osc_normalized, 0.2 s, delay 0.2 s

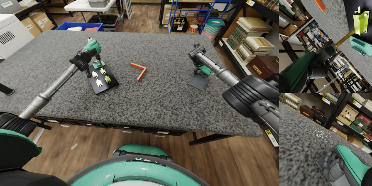R 662 -350 2, 14 0 -99, -8 -100 -1, 0, tips 18 40 106, 19 53 107, 7 44 64, -10 42 57, -22 41 52. L 684 379 175, 76 65 -7, -64 76 11, 0, tips 34 -64 103, 20 -40 66, 5 -38 66, -10 -35 61, -22 -33 58. Base. Camera 135 8 509, 55 7 -83, 10 -99 -2

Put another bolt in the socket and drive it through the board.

[-0.152, -0.001, 0.017, -0.001, -0.004, 0.138, 1.00, 0.000, 0.000, 0.000, 0.000, 0.000, 0.000, 0.000, 0.000, 0.000, 0.000, 0.000, 0.000, 0.000, 0.000, 0.000, 0.000, 0.000, 0.000, 0.000, 0.000, 0.000, 1.00, 0.000, 0.000, 0.000, 0.000, 0.000, 0.000, 0.000, -0.006, 0.006, 0.000, 0.000, 0.000, 0.000, 0.000, 0.000, 0.000, 0.000, 0.000]
